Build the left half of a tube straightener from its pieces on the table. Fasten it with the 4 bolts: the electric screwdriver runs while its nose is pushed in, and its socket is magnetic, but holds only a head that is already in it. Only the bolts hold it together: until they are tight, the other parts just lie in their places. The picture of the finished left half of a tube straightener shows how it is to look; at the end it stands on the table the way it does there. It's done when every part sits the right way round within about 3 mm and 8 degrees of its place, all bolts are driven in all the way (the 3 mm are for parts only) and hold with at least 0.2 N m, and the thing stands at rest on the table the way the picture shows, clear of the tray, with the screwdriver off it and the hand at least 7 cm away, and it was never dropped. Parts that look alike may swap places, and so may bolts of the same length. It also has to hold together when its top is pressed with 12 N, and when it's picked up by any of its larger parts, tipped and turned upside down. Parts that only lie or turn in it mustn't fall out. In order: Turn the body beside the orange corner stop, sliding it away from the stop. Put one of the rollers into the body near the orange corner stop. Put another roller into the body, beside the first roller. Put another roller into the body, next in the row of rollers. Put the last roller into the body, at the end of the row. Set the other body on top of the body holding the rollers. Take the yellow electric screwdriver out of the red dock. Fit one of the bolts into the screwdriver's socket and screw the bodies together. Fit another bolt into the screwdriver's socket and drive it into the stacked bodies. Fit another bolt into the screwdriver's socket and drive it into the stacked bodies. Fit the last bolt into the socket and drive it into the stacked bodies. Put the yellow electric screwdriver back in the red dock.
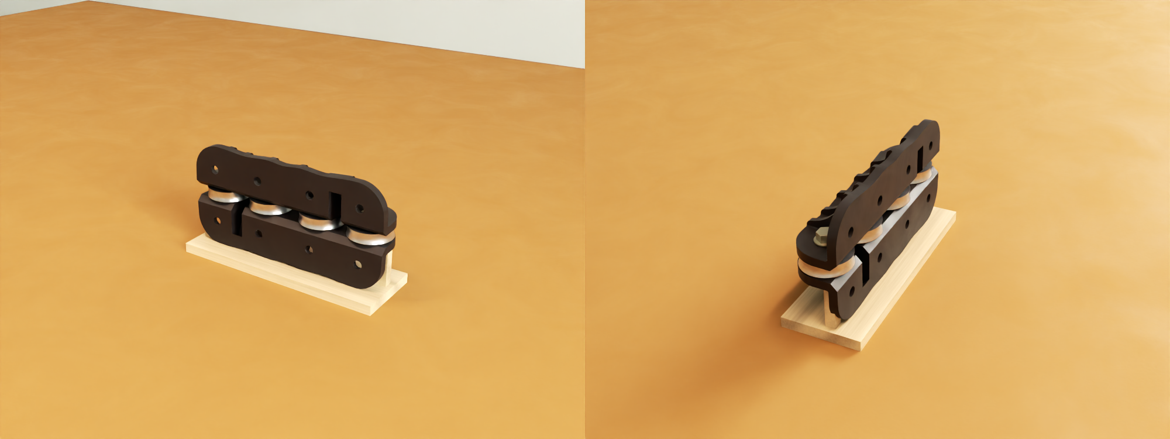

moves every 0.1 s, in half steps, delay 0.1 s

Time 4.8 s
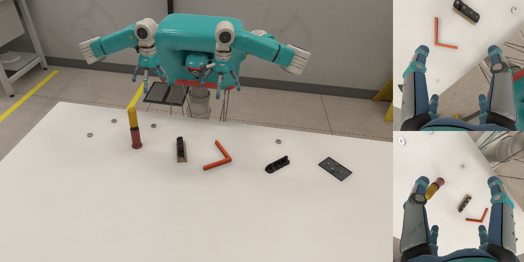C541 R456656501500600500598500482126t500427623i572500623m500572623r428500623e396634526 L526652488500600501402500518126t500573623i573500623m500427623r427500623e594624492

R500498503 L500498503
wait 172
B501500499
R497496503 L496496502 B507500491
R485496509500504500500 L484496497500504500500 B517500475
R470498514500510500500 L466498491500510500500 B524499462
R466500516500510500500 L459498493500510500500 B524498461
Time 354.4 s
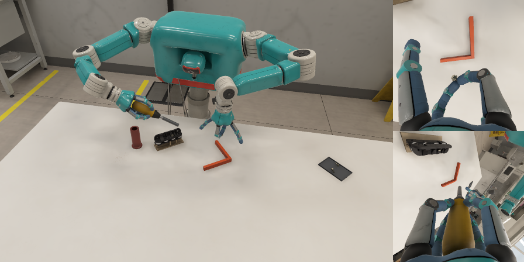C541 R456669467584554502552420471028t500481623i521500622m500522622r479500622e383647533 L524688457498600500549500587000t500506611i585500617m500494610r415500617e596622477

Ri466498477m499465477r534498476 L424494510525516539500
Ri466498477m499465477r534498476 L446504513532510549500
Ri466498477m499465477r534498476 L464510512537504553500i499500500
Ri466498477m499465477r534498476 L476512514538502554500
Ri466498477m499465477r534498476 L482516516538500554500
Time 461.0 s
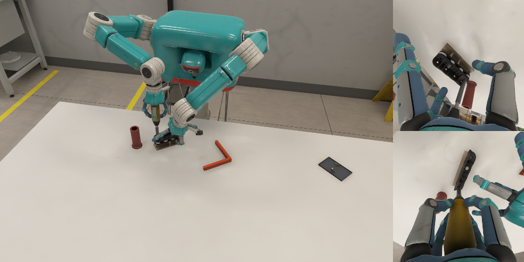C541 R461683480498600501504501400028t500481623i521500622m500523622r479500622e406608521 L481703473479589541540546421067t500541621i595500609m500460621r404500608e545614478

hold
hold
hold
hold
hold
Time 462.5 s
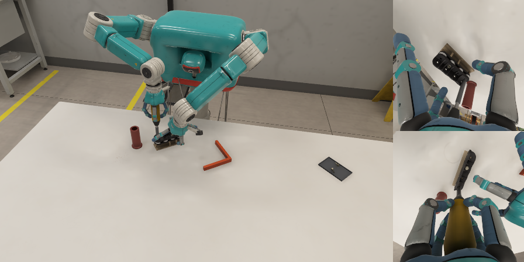C541 R461684480498600501504501400028t500481623i521500622m500523622r479500622e406608521 L481703473479589541540546421067t500541621i595500609m500460621r404500608e545614478

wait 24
Rm500465476
hold
hold
hold
hold
hold
hold
hold
hold
hold
hold
hold
hold
hold
hold
hold
hold
Ri467500478
hold
hold
hold
hold
hold
hold
hold
Rt500522488i471500484m499469482r530500482 L497506503
Rt500519490i475500487m499473485r526500485 L492522506500502500500
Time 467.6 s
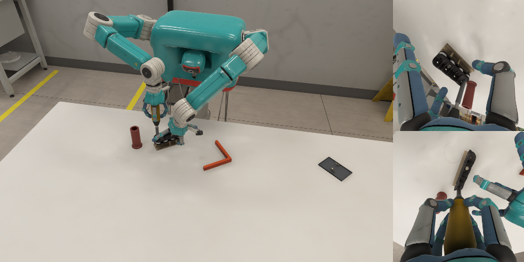C541 R461684480498600501504501400028t500481623i521500622m500523622r479500622e406608521 L480703473479589541540546421067t500541621i595500609m500460621r404500608e545614478

Rt500517492i477500489m499475488r524500488 L490534510
Rt500516493i479500490m499477489r521500489 L487540510500502500500
Rt500515493i481500491m499479490r520500490 L487540510500502500500
Rt500514493i482500491m499480490r519500490 L488538508500502500500
Rt500514494i482500492m499481491r518500491 L491530511
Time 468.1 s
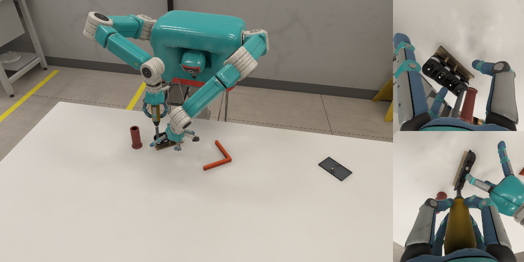C541 R461683480499600500504501400029t500480623i522500622m500523623r479500622e406608521 L477713475480588542538547420067t500541621i595500609m500460621r404500608e541622478

Rt500513494i483500493r518500492 L494520513
Rm499482492r517500492 L495512512
L498512506
Ri484500492 L502510501
L503510497
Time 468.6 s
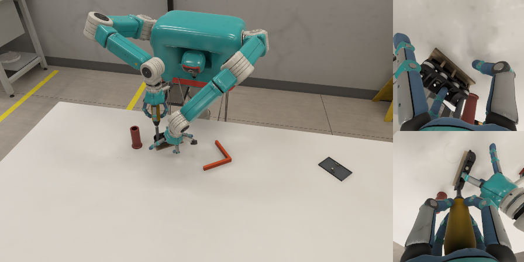C541 R461683480499600500504501400030t500480623i522500623m500523623r479500622e406608521 L476719477480588542538547420067t500541621i595500609m500460621r404500608e539627479

Rt500512494 L504510495
Ri484500493 L504508495
R499496502500498500500m499483492 L504508495
R499494502500492500500r516500492 Lm500504501
R499492502500490500500 Lm500507501
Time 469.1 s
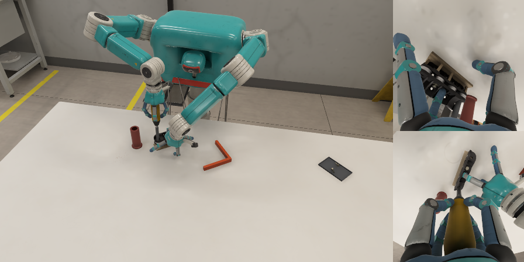C541 R461683480499600501505501400030t500480623i522500622m500523623r479500622e406608521 L477720475479588543538547420073t500541621i595500609m500454621r404500608e539629478

R502488501 L500504503m500509501
R502486501 Lm500510500
R502482501 Lm500511500
R499482502 L500504503496500499500m500512500
R499484502 Lm500513500
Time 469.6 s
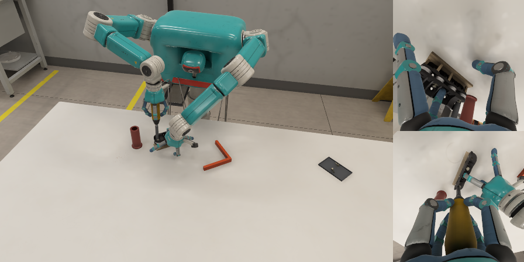C541 R461681480499600500509501400030t500480623i522500623m500523623r479500622e406607521 L477720475479588543537548420073t500541621i595500609m500454621r404500608e539630478

R500486500t500512495 Lm500513500
L502506501m500514499
R502494501r516500493 Lm500515499
hold
Lm500516499
Lm500517499
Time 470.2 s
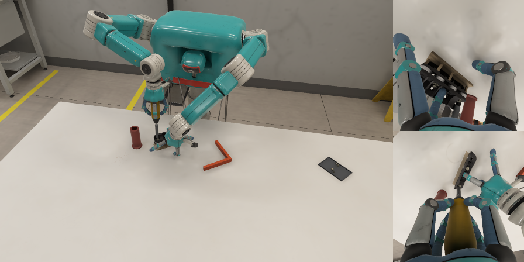C541 R461680480498600500508501400030t500480623i522500623m500523623r479500622e406607522 L476720475479588543537548420072t500541621i595500609m500455621r404500608e539629478

R499492502 L502504501
R499486502 L501500506497500497500m500518498
R500480500 L499494507m500518498
R502478501 L499492507m500517498
R502480501 L502486504
R502484501 L505482497m500510498
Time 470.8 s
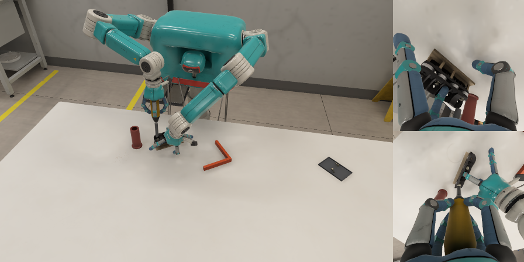C541 R461677480499600500509501400030t500480623i522500623m500523623r479500622e406606522 L476719477479588543537547420063t500541621i595500609m500464621r404500608e539628478

R502486501 L507480488m500501499
R500486503 L509482479m500490501
L509486479m500487502
hold
hold
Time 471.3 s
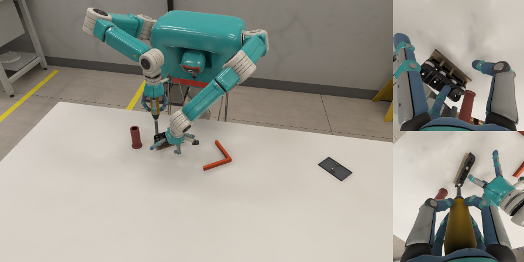C541 R461675480499600501508501400030t500480623i522500623m500523623r479500622e406604523 L478715473480589542538546420061t500540621i595500609m500466620r404500608e541625478

Lm500497500
hold
hold
hold
hold
hold
Rm500483493
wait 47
R502490501498498499500t500516492i479499489m500478489r521499489 L503494497
R502476501497496497500t500523486i469499480m500468480r531499480 L509480486
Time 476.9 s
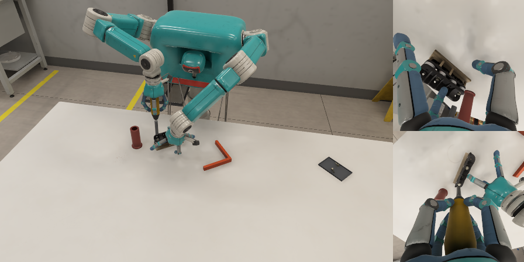C541 R461675480499600501509501400030t500480623i522500623m500523623r479500622e406604523 L478715473480589542537546420068t500541621i595500609m500460621r404500608e541625478

R500464500495492493500t500526484i465500476m500464476r534500476 L521466478499502502500t500496497i501500499m500505495
R497470497490484487500e473492517 L547464477496510502500t500494498m500505499
R495484493487478481500 L573472480496518502500t500489497i498500501m500514497r502500502
R494490492486474479500 L591484484493524502500t500483493i496500503m500523492r504500503
R494492492486474479500 L600494491492528504500t500484493i494500505m500523490r505500504
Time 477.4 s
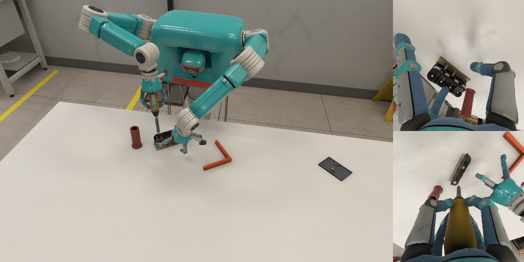C541 R461670479508600494519493402028t500481623i521500622m500523622r479500622e400603526 L487709467482589541531545416056t500535618i595500610m500465619r404500609e548620476

R495494493486474479500 L601496497492530504500t500486492i495500504m500521488r505500504e565470494
R495496493486474479500 L601496497492530504500t500490493i495500503m500514485r505500504
R494496492486474479500 L601496497492530504500t500490489m500510488r505500504
R494496492486474479500 L602498496492530504500t500494493i496500502m500503494r506500504
R495494491485476477500 L599498496492530504500t500495496i495500503m500502500r506500504
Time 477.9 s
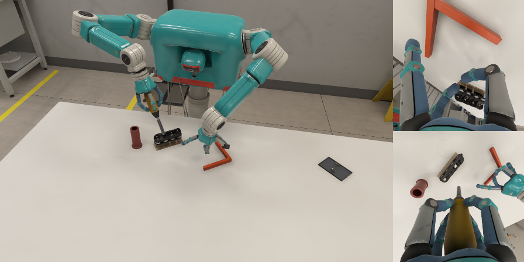C541 R459670476530595487539475412028t500481623i521500622m500523622r479500622e389610531 L515709465489592538506539408006t500513607i585500617m500494601r411500614e567612474

R496496492485476480500 L599498496492530504500t500494502i494500503m500504504r506500503e579496508
R495496493485474480500 L601498497493530502500t500492501i494500503m500507501r506500503
R496496492486474479500 L603498497493528502500t500493500m500508498r506500503e587504517
R494496492486474479500 L601496497492528504500t500506506i512500492m500491507r488500492
R495496493486474479500 L599496499492530504500i512500492e585506528
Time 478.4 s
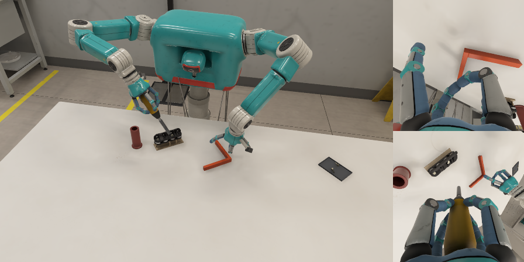C541 R459669473551584485552455427028t500481623i521500622m500523622r479500622e382620535 L542709463496594533479532407000t500506606i578500621m500496605r420500619e589610477

R496496492486474479500 L601496497492530504500t500507505i512500493
R495498491486476479500e492540504 L602496496492530504500i509500494r493500495
R495496491485474477500 L600496494492530504500i507500495r496500497
R495496493484474479500 L599498496492528504500r497500498e574512542
R496496492485474480500 L601496497492528504500
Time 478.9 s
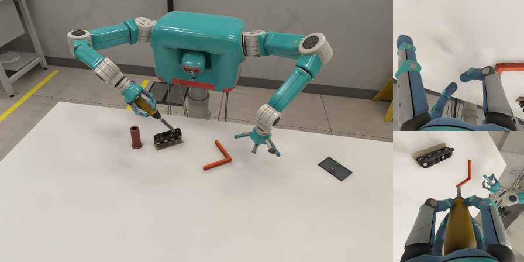C541 R457669470570570489556436447028t500481623i521500622m500523622r479500622e379632536 L569709461500597526453523415012t500513611i594500611m500488611r405500610e610611486

R496498492486474479500 L603498497492530504500
R496500492486474479500 L601498497492530504500i501500499
R495496491487478481500 L601498497492528504500
R498494496492486488500 L603496497492528504500
L603496497492530504500i501500499
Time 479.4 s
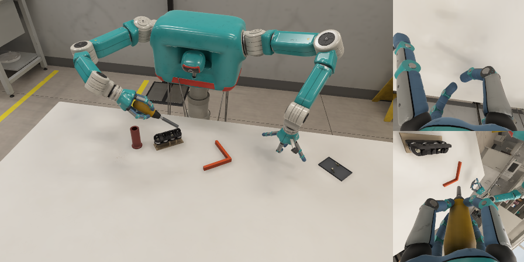C541 R456669468584555499552420469028t500481623i521500622m500523622r479500622e382643534 L597709460502598518431515429012t500513611i595500609m500487611r404500608e627613500

L601496497492530504500
L601498497490530502500
L601496497490530502500
L601496497492530504500i502500498
L600496494492530504500
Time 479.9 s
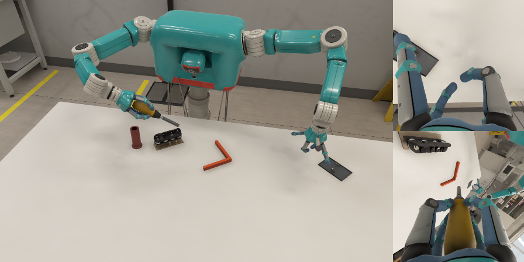C541 R457669468585553501551419471028t500481623i521500622m500523622r479500622e382644534 L624709458503600509414507450012t500513611i595500610m500487611r404500608e636615512

L599498493492530504500
L595502495492528504500
L585508497493524502500
L564522498494518501500
L537532499496512502500
